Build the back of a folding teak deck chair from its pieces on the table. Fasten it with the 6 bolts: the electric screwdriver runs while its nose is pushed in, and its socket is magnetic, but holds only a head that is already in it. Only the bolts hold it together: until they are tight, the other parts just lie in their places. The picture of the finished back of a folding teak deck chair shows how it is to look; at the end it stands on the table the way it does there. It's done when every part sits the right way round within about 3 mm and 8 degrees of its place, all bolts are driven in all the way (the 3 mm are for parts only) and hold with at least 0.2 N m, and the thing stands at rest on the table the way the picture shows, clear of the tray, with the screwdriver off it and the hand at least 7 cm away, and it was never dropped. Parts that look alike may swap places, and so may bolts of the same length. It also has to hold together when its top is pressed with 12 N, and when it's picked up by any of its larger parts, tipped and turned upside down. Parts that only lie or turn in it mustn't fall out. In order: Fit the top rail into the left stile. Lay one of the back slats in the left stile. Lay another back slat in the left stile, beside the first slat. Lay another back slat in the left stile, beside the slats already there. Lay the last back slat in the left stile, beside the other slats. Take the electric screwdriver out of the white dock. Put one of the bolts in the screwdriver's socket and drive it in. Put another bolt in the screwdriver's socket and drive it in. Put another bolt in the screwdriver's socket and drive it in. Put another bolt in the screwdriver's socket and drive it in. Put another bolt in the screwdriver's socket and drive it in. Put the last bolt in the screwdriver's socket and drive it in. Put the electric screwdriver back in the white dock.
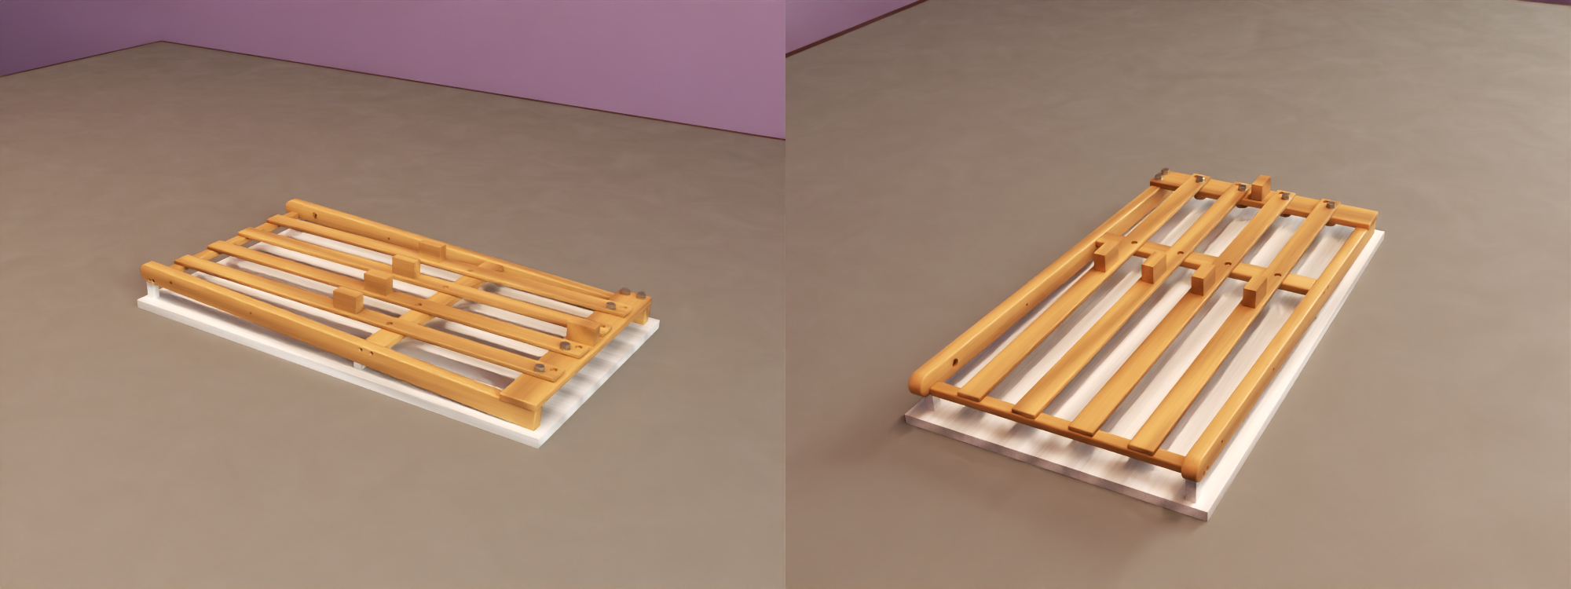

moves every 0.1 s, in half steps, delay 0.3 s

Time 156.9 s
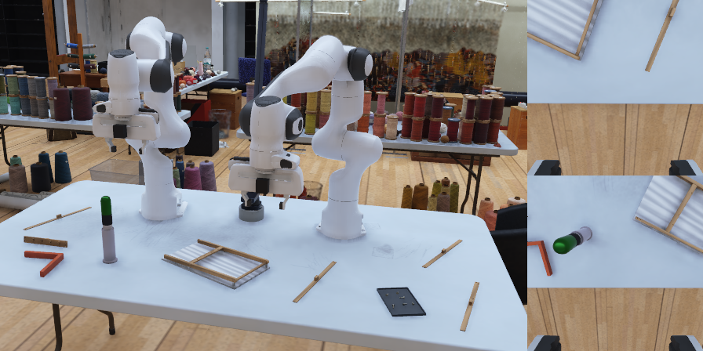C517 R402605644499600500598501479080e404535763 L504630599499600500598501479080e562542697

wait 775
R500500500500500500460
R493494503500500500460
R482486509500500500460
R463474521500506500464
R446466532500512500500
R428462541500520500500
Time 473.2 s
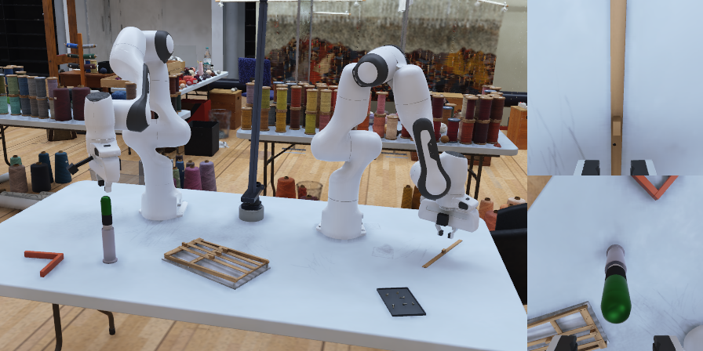C517 R379638658500600499446501584056e393536765 L661686683499600500575500434022e597543696

hold
hold
hold
hold
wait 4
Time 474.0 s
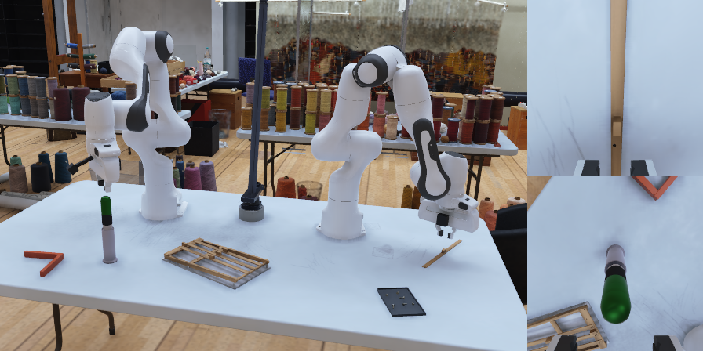C517 R379638658500600499446501584056e393536765 L661686683500600500575500434022e597543696

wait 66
R500504500 L500502500
R500508500 L500508500
R501516502 L499514498
R503526503 L501524497
R503538503 L501532497
R501548502 L499540498501502502500
R498550501 L499538498e523528459
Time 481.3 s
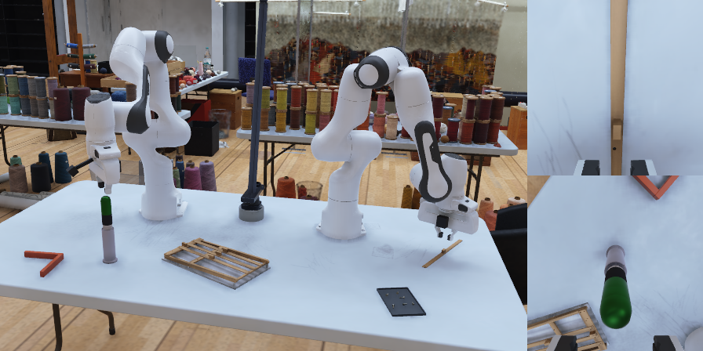C517 R379640658500600499446501584056e393536764 L660688683500600500575500434022e598544694

R500546500 L499534498
R502536499 L499526498
R500526500 L500516500
R501518502 L500510500
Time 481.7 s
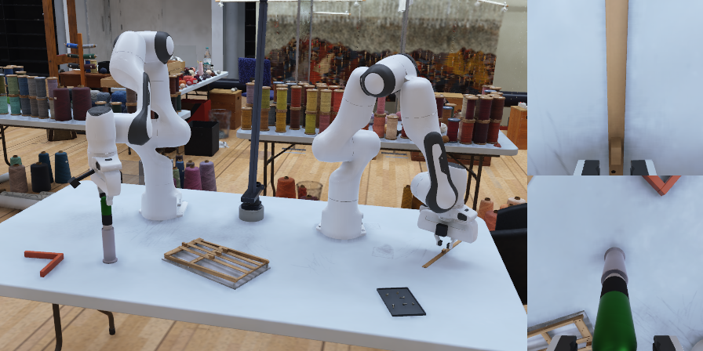C517 R379650658500600499446501584056e394536758 L660696682499600501575501433022e602549686

R500512500 L499506498
L500506500
hold
R500500500
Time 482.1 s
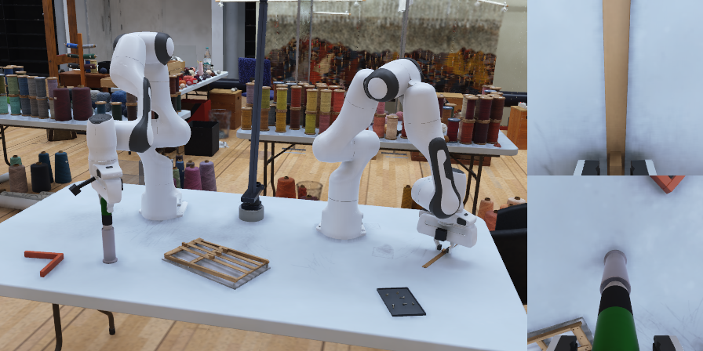C517 R380655658500600499446501584056e395536753 L660699682499600501575501433022e605552683

hold
R500500500500500500460 L500500500500500500478
R500500500500500500460
R500500500500500500460
R500500500500500500460
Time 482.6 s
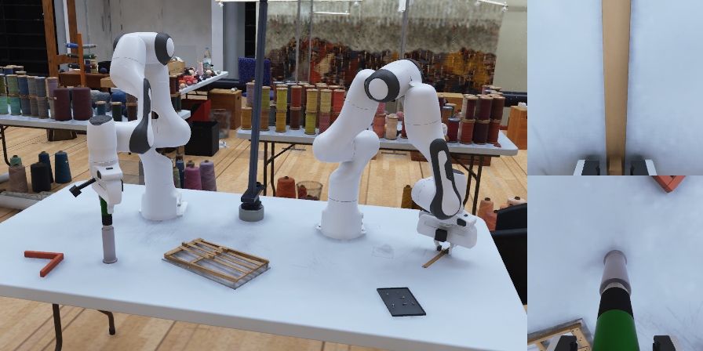C517 R380656658500600499446501584056e395536753 L660700682499600501575501434022e605553683

R500500500500500500468
hold
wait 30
L500498500
L499492498
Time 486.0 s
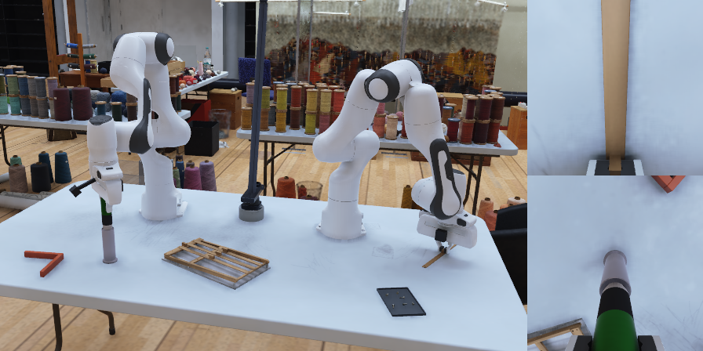C517 R380656658500600499446501584033e395536753 L661700682499600501575501434007e605553683

L499480498
L502462499
L499446496
L487438490
L477438485
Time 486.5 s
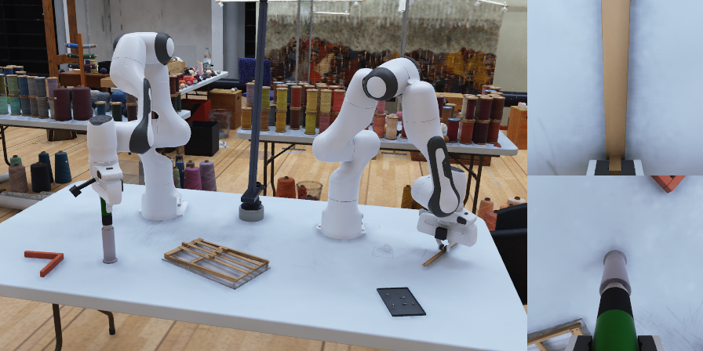C517 R380656658500600499446501584033e395536753 L660697682499600501575501434007e604551684

L474444484
L477460485
L480474486
L482478488
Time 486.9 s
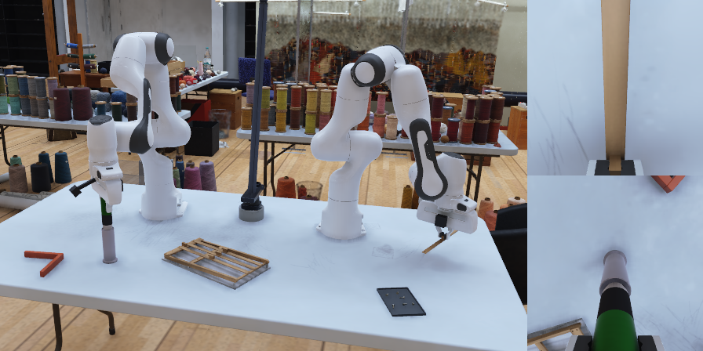C517 R380656658500600499446501584033e395536753 L658685680499600500575501434007e595543696

L481480490
L481480490
L483478489
L482474488
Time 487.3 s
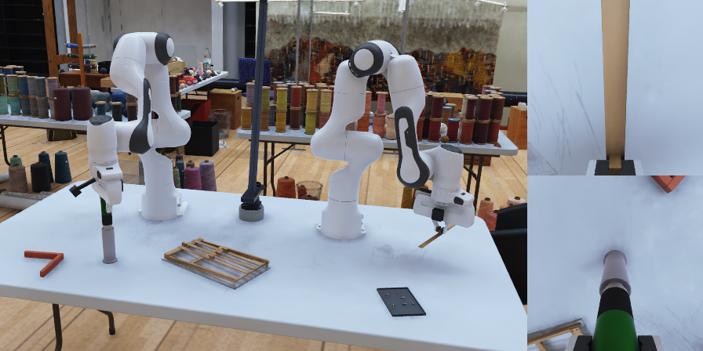C517 R380656658500600499446501584033e395536753 L653679677499600501575501434007e595538713

L463460476e494506588
L442444462
L431432456
L427432456
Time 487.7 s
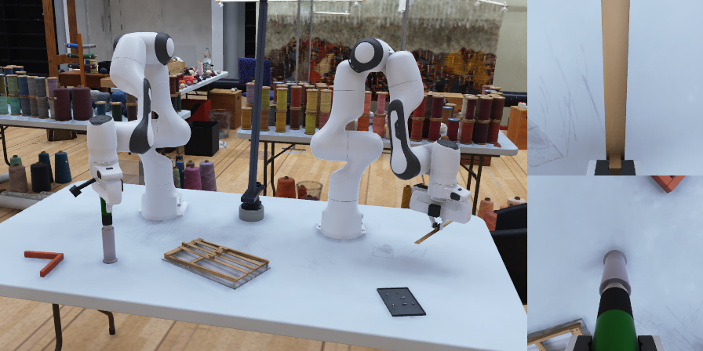C517 R380656658500600499446501584033e395536753 L649674674499600500575501434007e596538728

L422436455
L414444456
L407452459
L402462463
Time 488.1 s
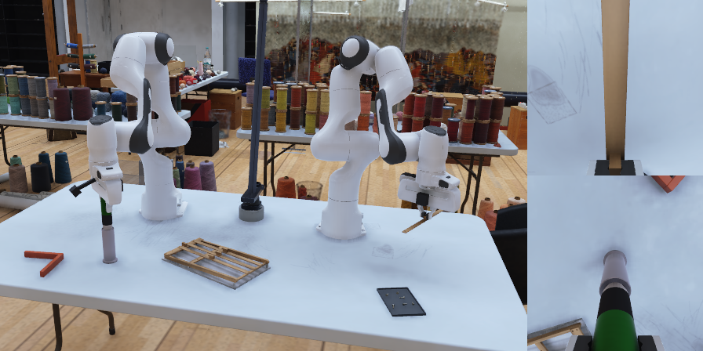C517 R380656658500600499446501584033e395536753 L635661665499600500575500434007e592540749

L396470465
L391478468
L390488470
L389496475501504502500
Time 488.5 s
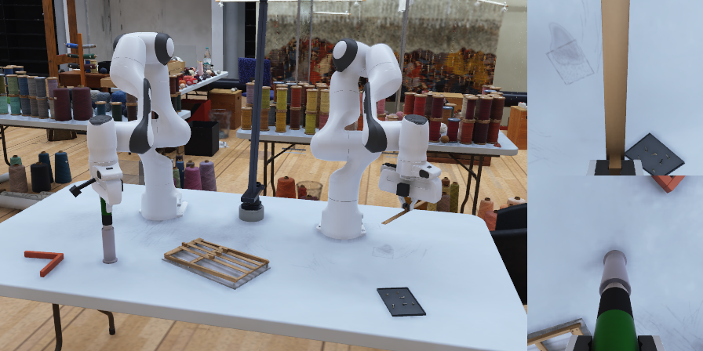C517 R380656658500600499446501584033e395536753 L616651657500600500575500434007e590544758

L387500480501512502500
L386504482500520504500
L388504484500526504500
L389504481501532504500
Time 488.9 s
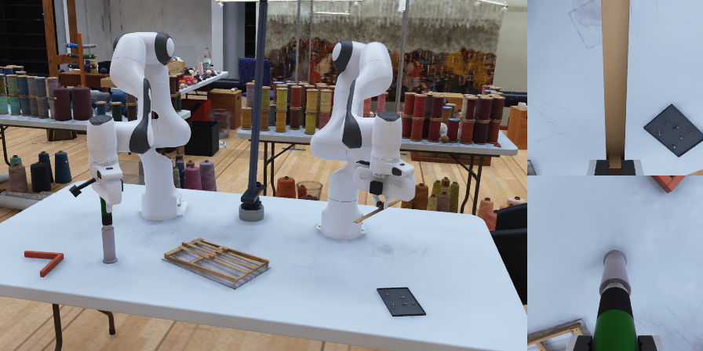C517 R380656658500600499446501584033e395536753 L593649651500600500574500433007e591544758

L387502480501536502500
L387504480501538502500
L387504480499536503500
L389504481501536504500
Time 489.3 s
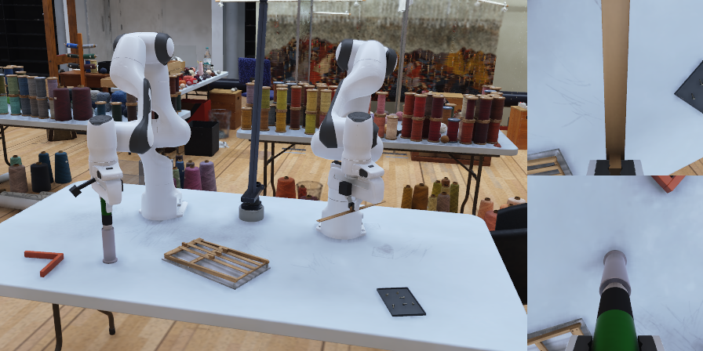C517 R380656658500600499446501584033e395536753 L571649647500600500559501420007e594542751

L390502483501536504500
L389500481501536502500
L388502482499536503500
L388502482501538502500
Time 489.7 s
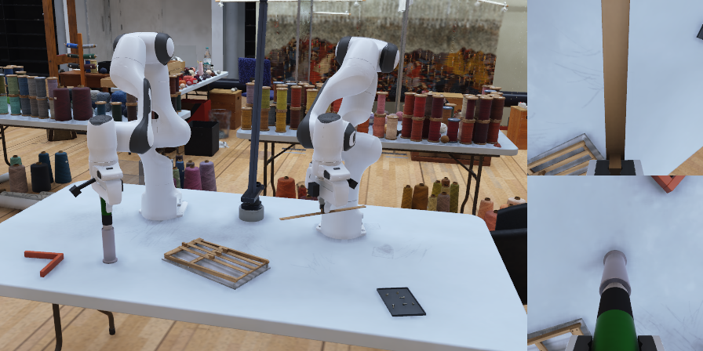C517 R380656658500600499446501584033e395536753 L548649643500600501537501407007e592538737

L387504480501538502500
L387508480501536502500
L389516485499536503500
L389522492499536503500
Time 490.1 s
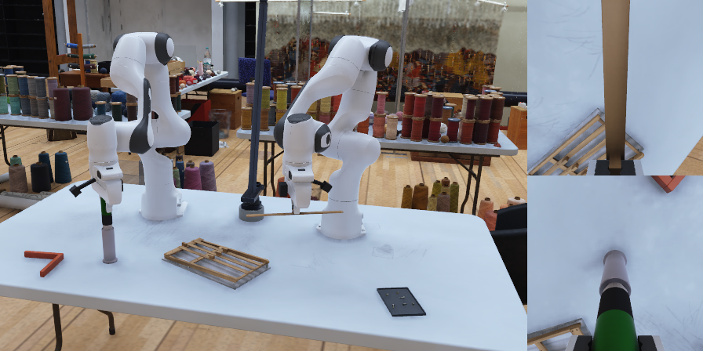C517 R380656658500600499446501584033e395536753 L526649639500600501511501401007e584536724

L392530497501536502500
L394538503501536502500
L397548510499536503500
L399556516499536503500
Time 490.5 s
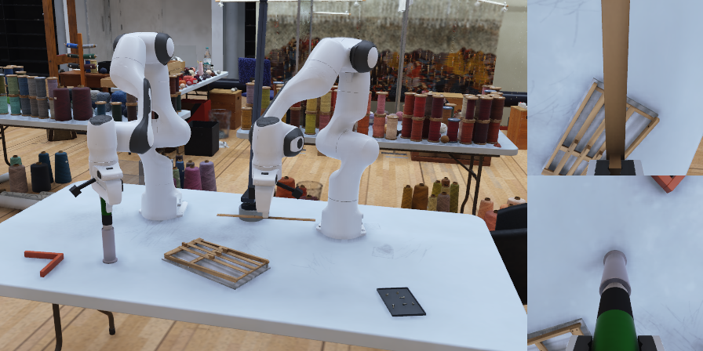C517 R380656658500600499446501584033e395536753 L503652636500600501486501401007e570537713

L401562522500536500500
L404562523501536502500
L407566526501534502500e423542474
L415570525499528503500
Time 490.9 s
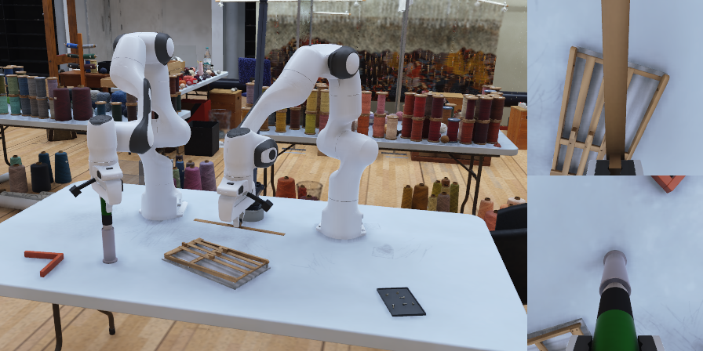C517 R380656658500600499446501584033e395536753 L483661638500600501461501408007e555541705

L429578521498520501500
L445580513499510503500
L467572509501504502500
L486554503
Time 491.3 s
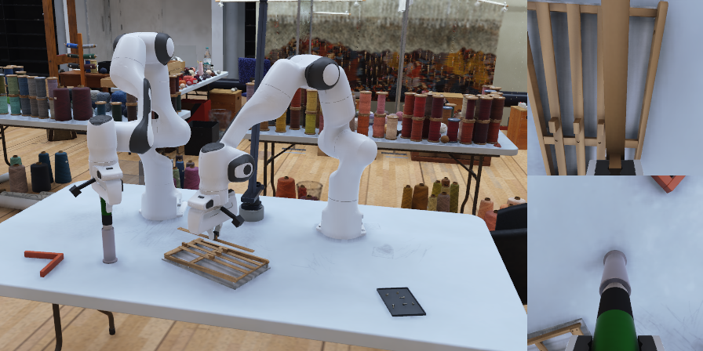C517 R380656658500600499446501584033e395536753 L464674643501600501442501418007e540549699

L496532501
hold
hold
hold
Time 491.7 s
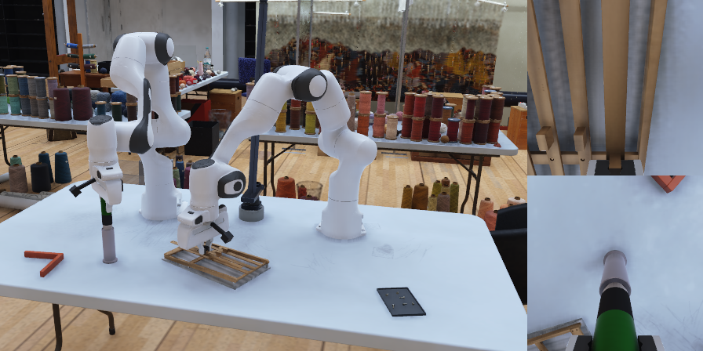C517 R380656658500600499446501584033e395536753 L459687644500600501440501420007e530558694

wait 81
L500506500
L499514498
L499520498500502500500
L499522498
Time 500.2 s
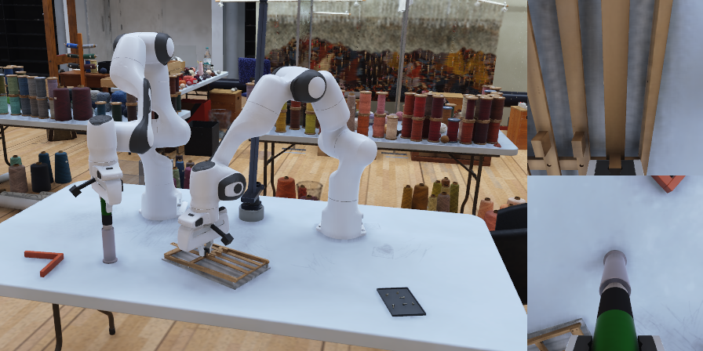C517 R379656658500600499446501584033e395536753 L459688644500600501440501420007e529559694

L499516498
L500510500
L500504500
L498504501
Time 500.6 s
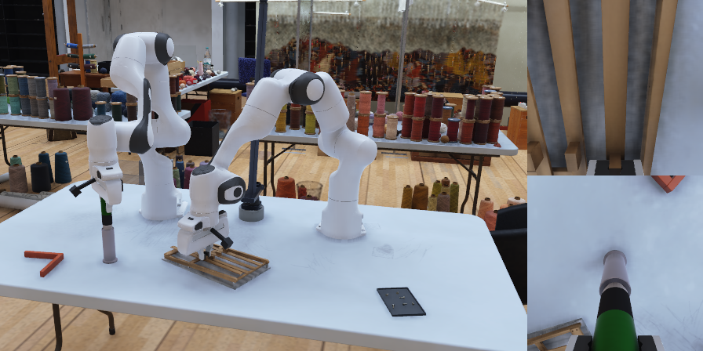C517 R379656658500600499446501584033e395536753 L458691644500600501439501421007e528561692

hold
L499500498
L501500497
L501502497
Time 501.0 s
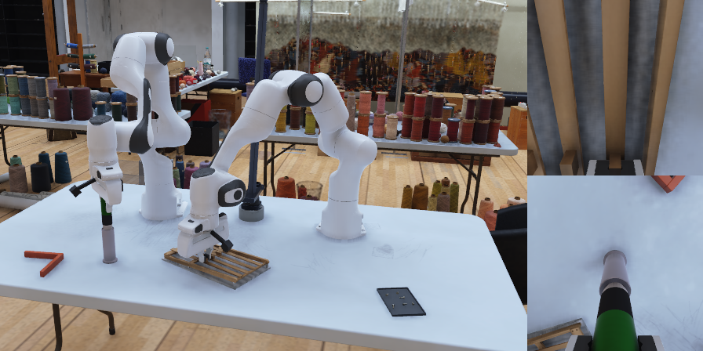C517 R379656658500600499446501584033e395536753 L458693644500600501439501421007e527562692

L502502499
L503502501
L503502503
L502502506
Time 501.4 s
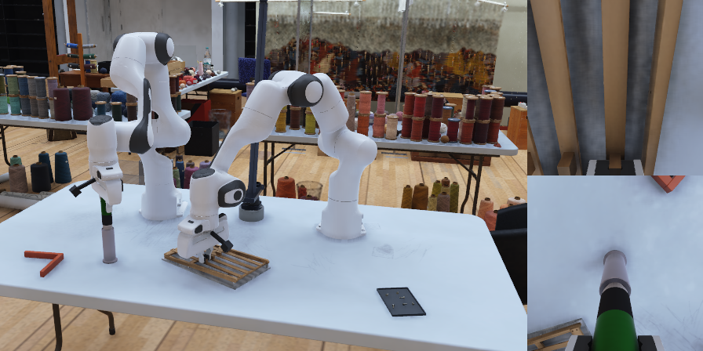C517 R380656658500600499446501584033e395536753 L458693644500600501439501421007e527562692

L500502504
L497502503
L496502500
L497504497
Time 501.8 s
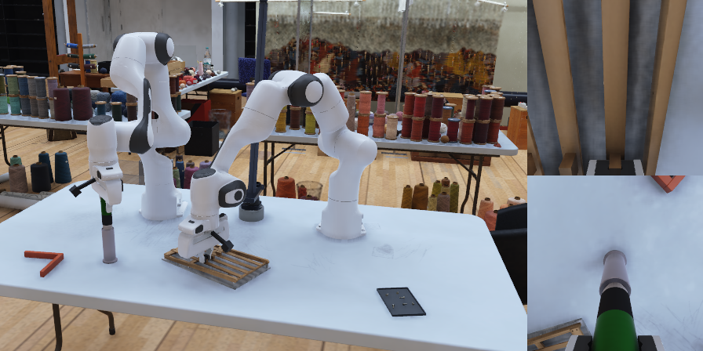C517 R380656658500600499446501584033e395536753 L459693644500600501439500421007e527562692

L499504496
L501504497
L504504499
L504504500
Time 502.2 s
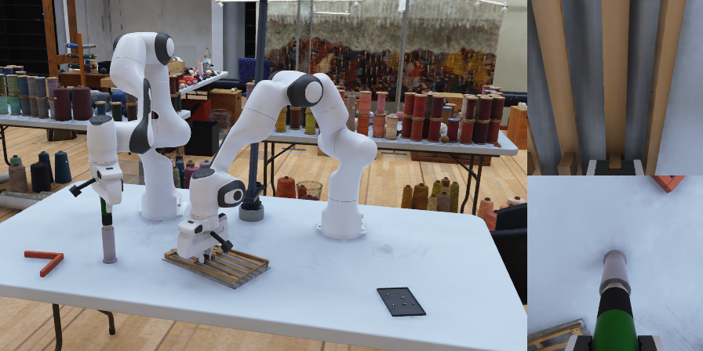C517 R380656658500600499446501584033e395536753 L458694644500600501439501421007e527562692

hold
L503506503
L501506502
hold
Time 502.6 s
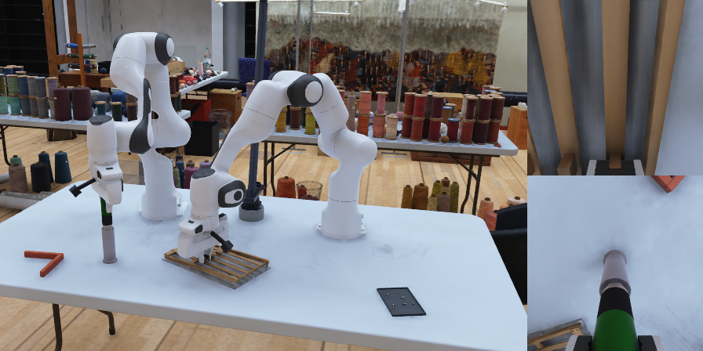C517 R380656658500600499446501584033e395536753 L459694644500600500439500421007e527562692

L500506500
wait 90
R499498498 L502506499500500500514
R500494500
R500486500
R500474500
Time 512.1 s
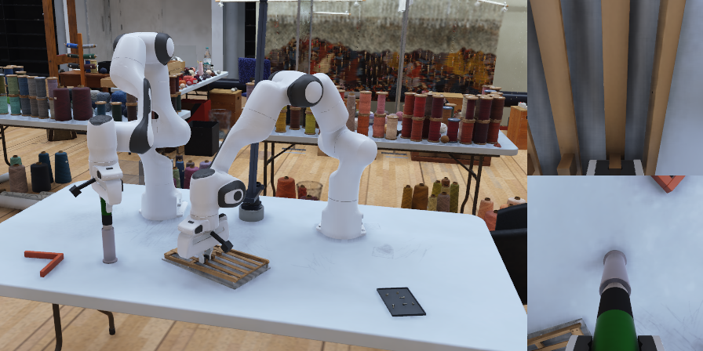C517 R380656658500600499446501584033e395536753 L458694644500600501439501421007e527562692

R500458500
R498440501
R500422500 L500494500
R501412497 L499488498
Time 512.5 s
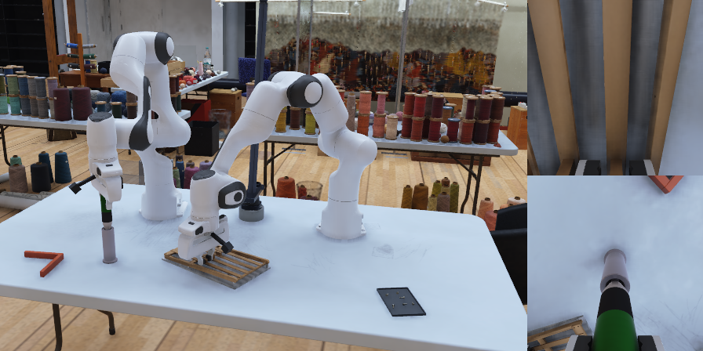C517 R379653658500600499446501584033e394536755 L459695644500600501439501421021e527562691

R503406497 L502474499
R502404499 L510456498
R499404492 L529446493500498500500
R493412477 L562454482500494500500
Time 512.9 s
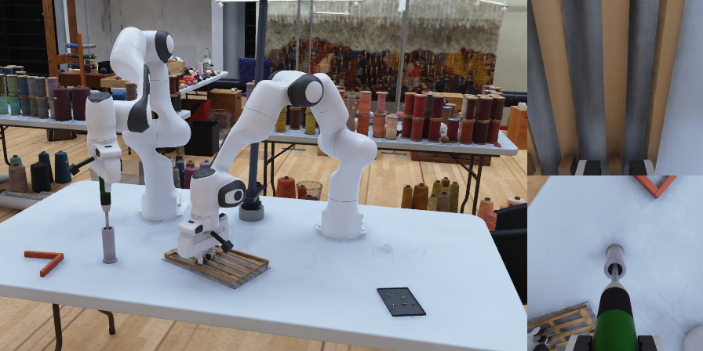C517 R380637658500600499446501584033e393536765 L459693644500600501439501421021e527562692

R488434459 L586470473502490499490
R486464441 L595484469502486499500
R485488439 L598494470502484499500e536476505
R490496452 L601500471500482500500
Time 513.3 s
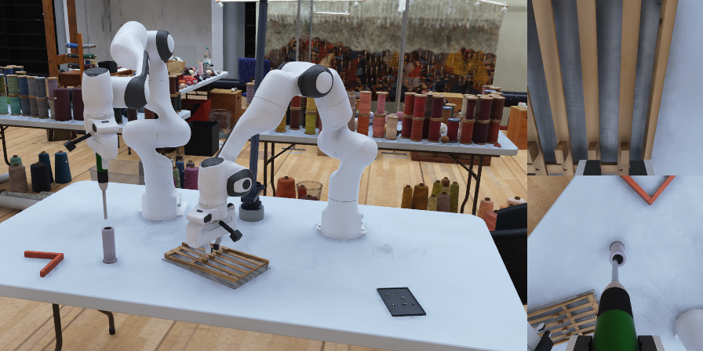C517 R379618655500600498446501584033e392536771 L468683641500600500441500419021e534555694

R493496471 L599502472499482498500
L598504470499482498500
L596502471499482498500
L600500470500482500500
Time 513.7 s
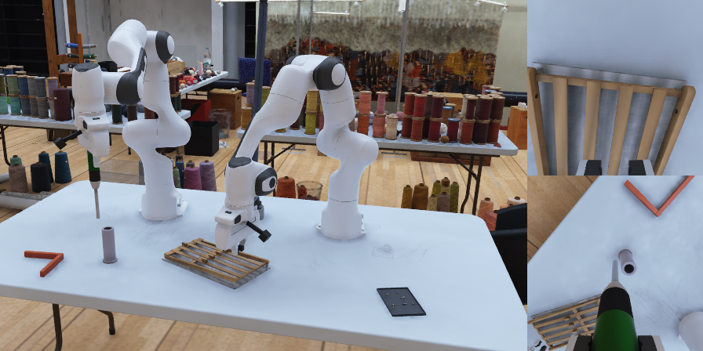C517 R376615645501600499446501584033e394536761 L488682635499600501451500413012e543549695

R500498500 L602500471502482499500
L602504471502482499500
L601504471499484498500
L603504473499482498500
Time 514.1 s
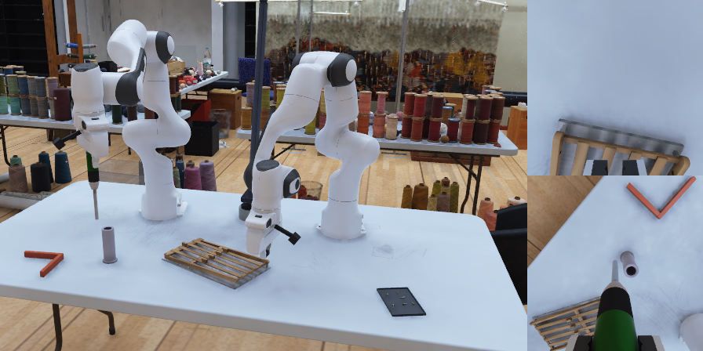C517 R376615644500600499446501584033e394536759 L509682629499600500463500407011e550546694

L601502473500482500500
L599504474500482500500
L599504472500484500500
L599504472499488498500
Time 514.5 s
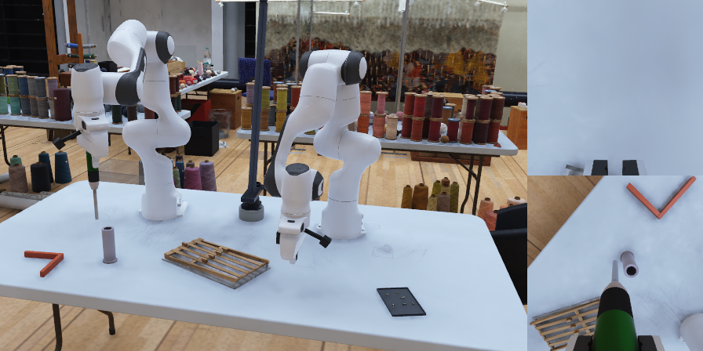C517 R376615644500600499446501584033e394536759 L530683624500600501475500403011e557545693

L600502470499492498500
L598500470e518504486
L596500471
L596500471
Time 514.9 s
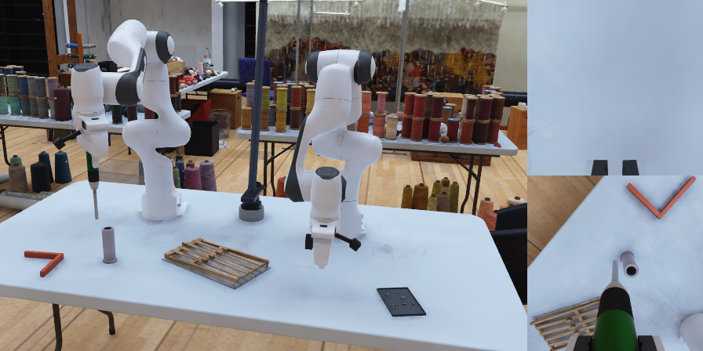C517 R376615644500600499446501584033e394536759 L551684618500600500484500401011e563544690

L600500470
L600500470
L599502472500498500500
L597506473
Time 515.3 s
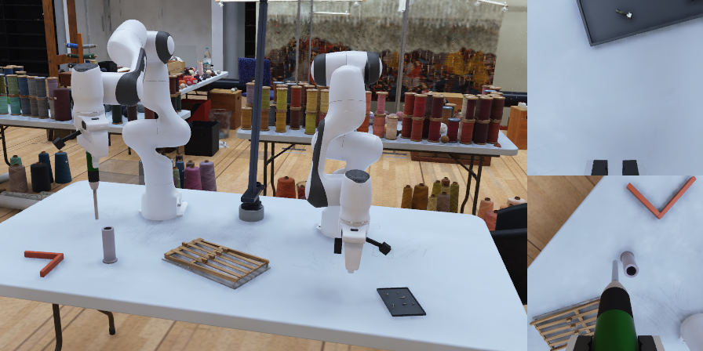C517 R376615644500600499446501584033e394536759 L571684612500600500485500401011e567545687

L594510472
L587514475
L568520482
L539528491
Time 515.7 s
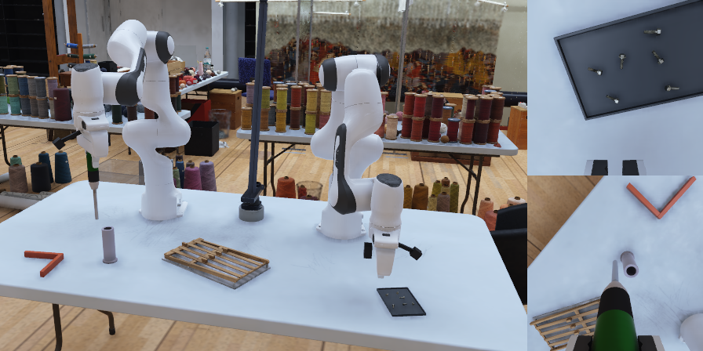C517 R376615644500600499446501584033e394536759 L589684607500600501485501401011e573548682

L514526497e498518477
L503516501
hold
L500500500
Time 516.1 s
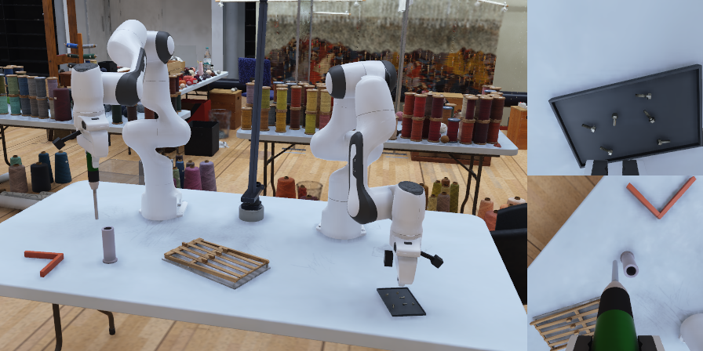C517 R376615644500600499446501584033e394536759 L604689603499600501485501401011e577552675

hold
hold
hold
hold
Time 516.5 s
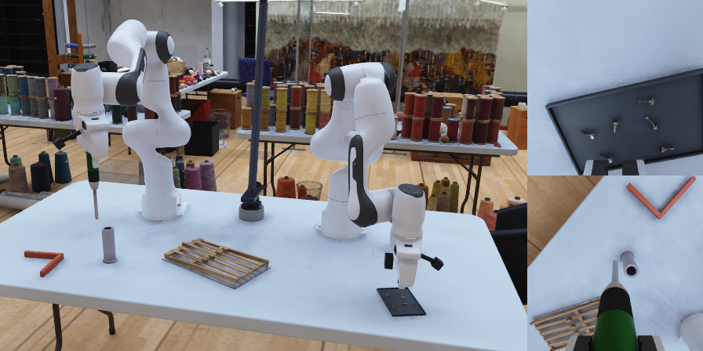C517 R376615644500600499446501584033e394536759 L604690603500600500486500401011e577553674

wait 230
L500500500500500500503
L500504500500502500500
L500512500
L500520500500506500496
L499526503500508500500
L499530503500508500500
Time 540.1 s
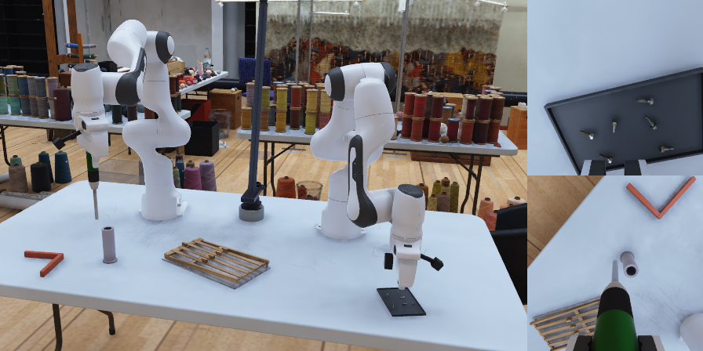C517 R376615644500600499446501584033e394536759 L604691602500600500485500401014e577553674

L496530501
L499526503500502500500
L500518500
L500514500
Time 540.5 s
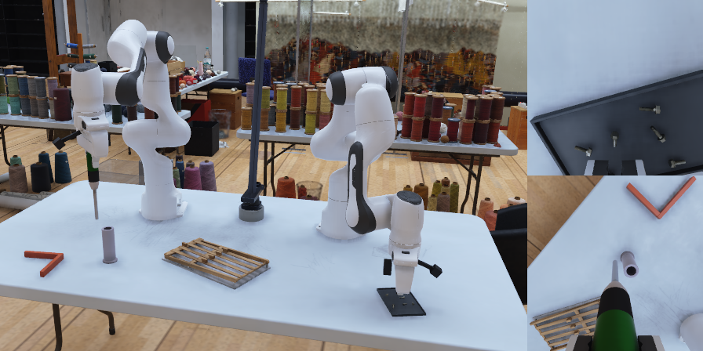C517 R376615644500600499446501584033e394536759 L603696603500600501480501402009e577556670

L499508498
L500506500
hold
hold
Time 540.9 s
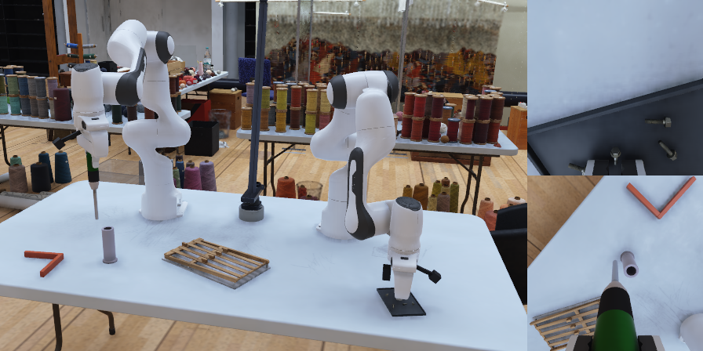C517 R376615644500600499446501584033e394536759 L603700603500600501479501402009e578559668

L500502500500500500491
hold
hold
hold
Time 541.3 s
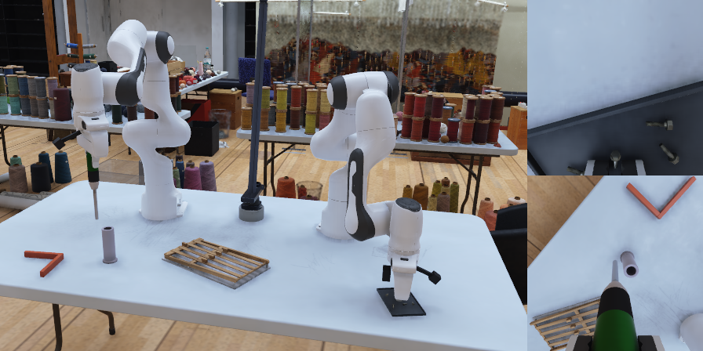C517 R376615644500600499446501584033e394536759 L603701603500600500479500402009e578559667

hold
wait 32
R504498499 L500496500
R516498496 L497480499
R535496491500502500500 L484464493
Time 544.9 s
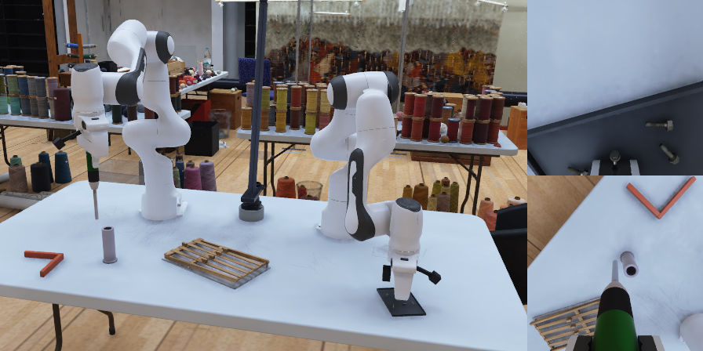C517 R376615644500600499446501584033e394536759 L603701603500600501479501402002e578559667

R558494484500506500500 L455460483501496502500
R577492478500510500500 L424466476504490505500
R591490475500512500500 L407476470509482507500
R598488475500512500500 L405484471512474508500
